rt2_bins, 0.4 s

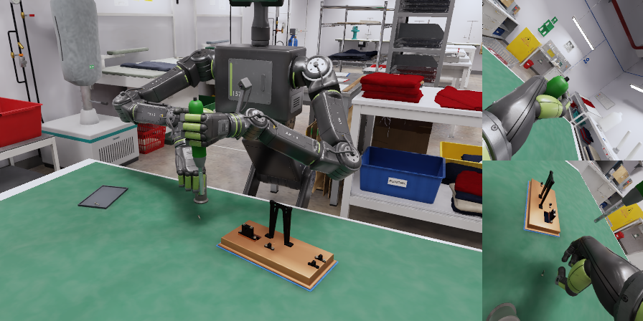R 454 12 84, 0 0 -100, 66 75 0, 3, tips 17 34 106, 18 61 108, 6 43 75, -10 40 66, -21 39 59. L 594 41 339, 49 -87 6, -86 -49 -12, 0, tips 35 -63 103, 20 -36 70, 5 -35 69, -9 -31 65, -21 -30 63. Base. Camera 1270 567 562, -83 -42 -36, -46 89 1

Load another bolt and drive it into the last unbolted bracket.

0 128 129 122 128 129 185 247 128 128 128 128 128 128 128 128 128 128 128 128 128 128 128 128 128 128 128 128 128 255 128 128 128 128 128 128 128 128 128 128 128 128 128 128 128 128 128 128
